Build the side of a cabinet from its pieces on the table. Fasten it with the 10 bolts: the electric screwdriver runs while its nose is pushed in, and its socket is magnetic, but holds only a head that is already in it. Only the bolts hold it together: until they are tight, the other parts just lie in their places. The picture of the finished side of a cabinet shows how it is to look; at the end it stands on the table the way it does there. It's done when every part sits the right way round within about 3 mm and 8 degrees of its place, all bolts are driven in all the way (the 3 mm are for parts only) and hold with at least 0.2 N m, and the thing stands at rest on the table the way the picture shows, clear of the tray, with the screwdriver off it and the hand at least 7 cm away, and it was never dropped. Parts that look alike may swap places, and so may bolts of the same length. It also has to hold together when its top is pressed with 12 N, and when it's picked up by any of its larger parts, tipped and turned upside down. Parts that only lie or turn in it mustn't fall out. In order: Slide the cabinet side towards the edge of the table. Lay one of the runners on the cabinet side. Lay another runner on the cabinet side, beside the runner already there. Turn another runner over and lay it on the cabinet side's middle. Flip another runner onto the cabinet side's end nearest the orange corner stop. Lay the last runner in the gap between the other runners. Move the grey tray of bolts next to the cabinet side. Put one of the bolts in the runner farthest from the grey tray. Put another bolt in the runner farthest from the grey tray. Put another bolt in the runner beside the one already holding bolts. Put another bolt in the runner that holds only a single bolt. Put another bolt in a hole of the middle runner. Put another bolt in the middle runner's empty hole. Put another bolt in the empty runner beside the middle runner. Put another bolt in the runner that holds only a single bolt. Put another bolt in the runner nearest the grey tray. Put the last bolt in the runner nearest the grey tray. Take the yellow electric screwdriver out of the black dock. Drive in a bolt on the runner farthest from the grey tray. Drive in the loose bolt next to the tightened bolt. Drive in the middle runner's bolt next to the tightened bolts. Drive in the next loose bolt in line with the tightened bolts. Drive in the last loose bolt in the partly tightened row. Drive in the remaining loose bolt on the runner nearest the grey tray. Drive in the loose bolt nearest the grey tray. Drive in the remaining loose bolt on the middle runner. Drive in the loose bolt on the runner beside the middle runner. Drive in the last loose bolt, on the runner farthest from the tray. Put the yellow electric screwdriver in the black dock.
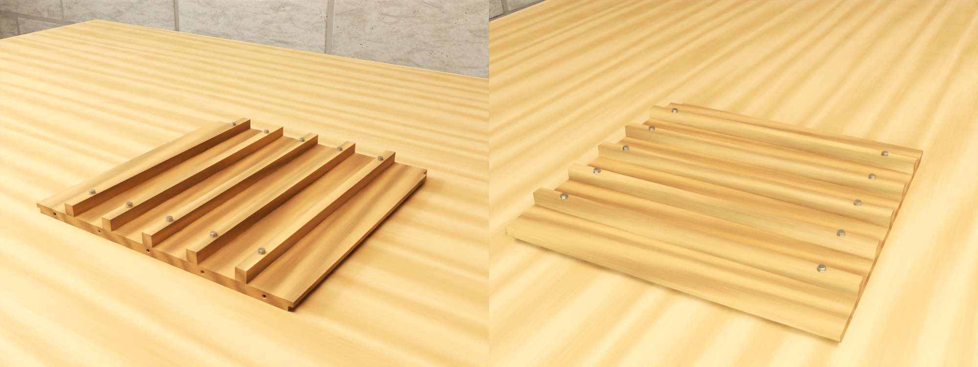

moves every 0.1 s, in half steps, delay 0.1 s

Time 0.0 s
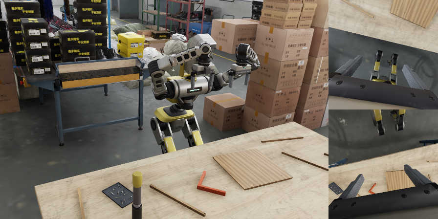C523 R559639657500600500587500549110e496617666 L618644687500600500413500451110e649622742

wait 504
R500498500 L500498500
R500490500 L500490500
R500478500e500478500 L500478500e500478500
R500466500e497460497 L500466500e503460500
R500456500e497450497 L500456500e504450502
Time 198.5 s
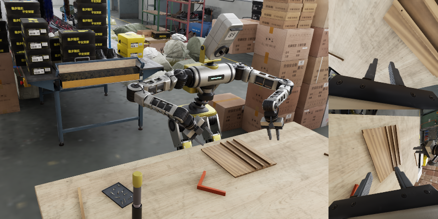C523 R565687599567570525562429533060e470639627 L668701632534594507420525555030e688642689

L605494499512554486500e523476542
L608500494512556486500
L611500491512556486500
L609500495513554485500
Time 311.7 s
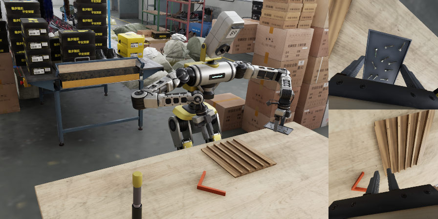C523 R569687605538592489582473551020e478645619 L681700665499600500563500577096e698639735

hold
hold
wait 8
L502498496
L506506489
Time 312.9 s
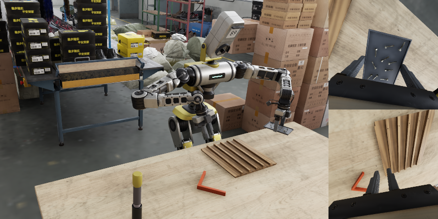C523 R570687606538592489582473551020e478645619 L681700665499600500564500577096e698639735

L512520480500498500500
L520536469500494500500
L523550464500494500500
L522558465500494500500
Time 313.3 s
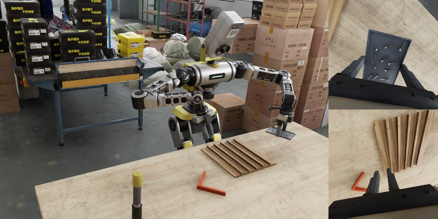C523 R570687606538592489582473551020e478645619 L684707660499600500561500579096e698641731

L517556475499496499500
L509550486499498499500
L504540493
L502528496
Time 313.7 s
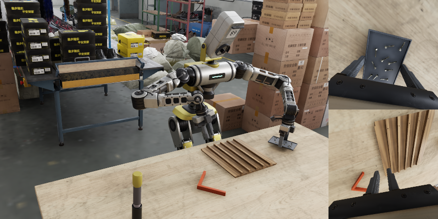C523 R570687606538592489582473551020e478645619 L687721655499600500559500580096e697647725

L501516499
L499506499
L499500499
hold
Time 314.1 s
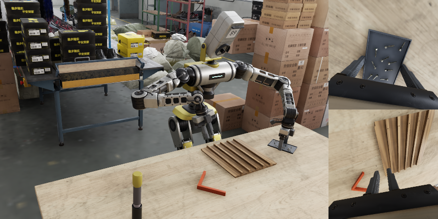C523 R570687606538592489582472551020e478645619 L688724655500600500559500580096e696649723

hold
hold
hold
hold
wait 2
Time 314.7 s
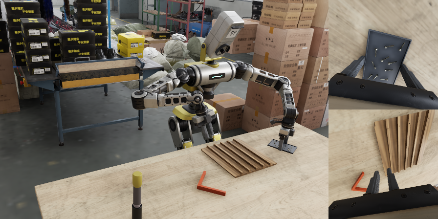C523 R570687606538592489582473551020e478645619 L688724655500600500559500580096e696649723

hold
hold
hold
hold
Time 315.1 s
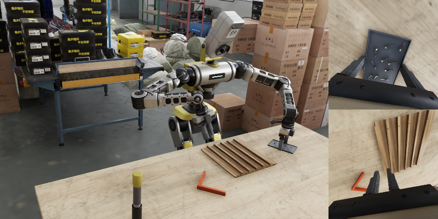C523 R570687606538592489582472551020e478645619 L688724655500600500560500580096e696649723

hold
hold
hold
hold
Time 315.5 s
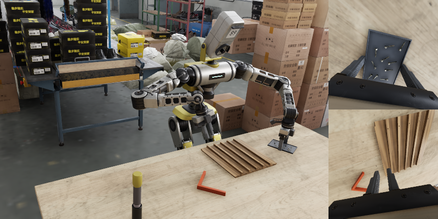C523 R570687606538592489582472551020e478645619 L688724655500600500560500580096e696649723

hold
hold
hold
hold
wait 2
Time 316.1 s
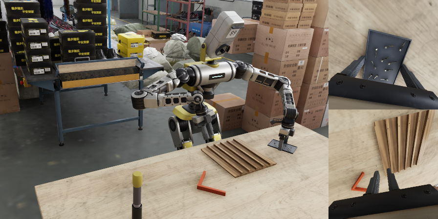C523 R570687606538592489582472551020e478645619 L688724655500600500560500580096e696649723

hold
hold
hold
hold
hold
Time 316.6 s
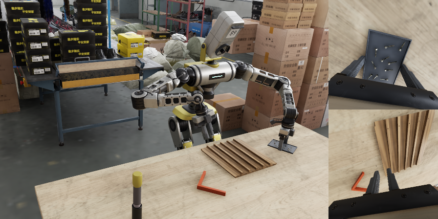C523 R570687606538592489582472551020e478645619 L688724655500600500560500580096e696649723

hold
hold
hold
hold
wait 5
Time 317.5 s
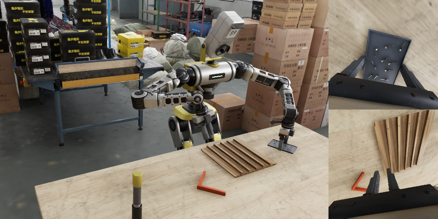C523 R570687606538592489582472551020e478645619 L688724655500600500560500580096e696649723

hold
hold
hold
hold
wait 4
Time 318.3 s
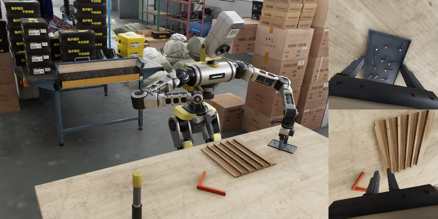C523 R570687606538592489582472551020e478645619 L688724655500600500560500580096e696649723

hold
hold
hold
hold
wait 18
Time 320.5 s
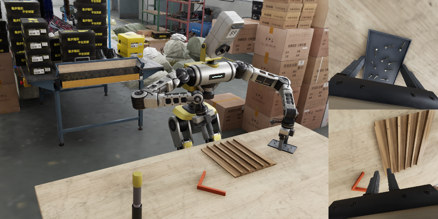C523 R570687606538592489582472551020e478645619 L688724655500600500560500580096e696649723

hold
hold
hold
hold
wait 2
